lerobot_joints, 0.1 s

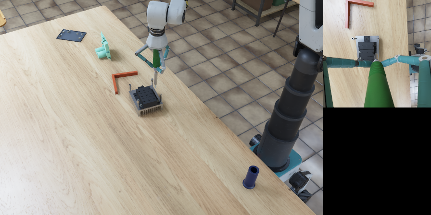R joints 63 69 -79 113 75 -82 -94, 494 -383 189, 0 -2 -100, -75 66 -1, 20, tips 0 -18 165, 14 7 165, -14 7 164. Torso joints 488. Base. Camera 1102 575 1141, -38 -58 -72, -84 54 1
{"j1.pos": 63.4, "j2.pos": 68.8, "j3.pos": -79.1, "j4.pos": 113.4, "j5.pos": 74.5, "j6.pos": -81.8, "j7.pos": -93.9, "grip.pos": 11, "thumb_x.pos": 0.0, "thumb_y.pos": -17.8, "thumb_z.pos": 164.7, "index_x.pos": 14.1, "index_y.pos": 7.4, "index_z.pos": 165.0, "middle_x.pos": -13.6, "middle_y.pos": 7.2, "middle_z.pos": 164.4, "t1.pos": 487.9, "forward.pos": 0.0, "left.pos": 0.0, "turn_left.pos": 0.0}

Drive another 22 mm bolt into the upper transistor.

{"j1.pos": 64.6, "j2.pos": 66.3, "j3.pos": -78.7, "j4.pos": 109.6, "j5.pos": 77.0, "j6.pos": -84.5, "j7.pos": -94.8, "grip.pos": 3, "thumb_x.pos": 0.0, "thumb_y.pos": 0.3, "thumb_z.pos": 152.7, "index_x.pos": -3.0, "index_y.pos": -4.3, "index_z.pos": 153.9, "middle_x.pos": 4.8, "middle_y.pos": -6.3, "middle_z.pos": 149.7, "t1.pos": 487.9, "forward.pos": 0.2, "left.pos": 0.1, "turn_left.pos": 0.0}
